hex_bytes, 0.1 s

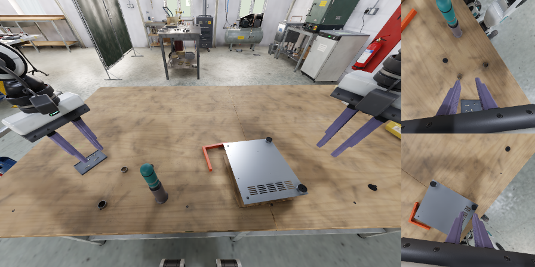R 331 265 217, 0 100 0, 50 0 -87, 24. L -337 330 249, 5 100 -2, -43 1 -90, 40. Base. Head 0 45. Camera 533, 0 71 71, 100 0 0

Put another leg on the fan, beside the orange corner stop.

800800800800800800D077B27A48E78078337A1B08800800800800800
